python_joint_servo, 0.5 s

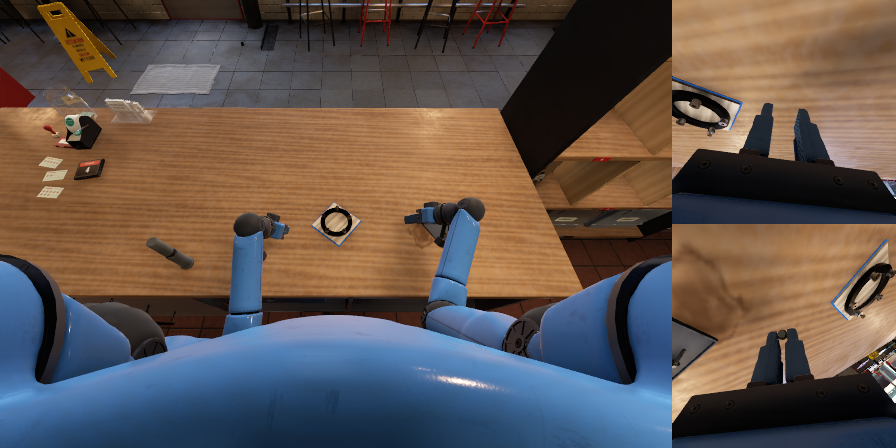R joints 24 7 92 35 -92 -29, 518 -266 81, 32 49 -81, -23 87 43, 11. L joints 3 -7 110 11 -78 -23, 485 195 75, 43 -16 -89, 34 94 0, 28. Torso joints 699. Base. Head 0 62. Camera 94 0 846, 47 0 -88, 0 -100 0
right.servo_j([0.411, 0.126, 1.606, 0.614, -1.613, -0.502])
right.gripper.move(0.011)
left.servo_j([0.046, -0.120, 1.917, 0.184, -1.368, -0.395])
left.gripper.move(0.028)
torso.move(0.699)
base.move(0.000, 0.000, 0.000)
head.move(0.001, 1.083)

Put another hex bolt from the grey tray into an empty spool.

right.servo_j([0.208, 0.139, 1.627, 0.527, -1.612, 0.193])
right.gripper.move(0.000)
head.move(0.002, 1.085)
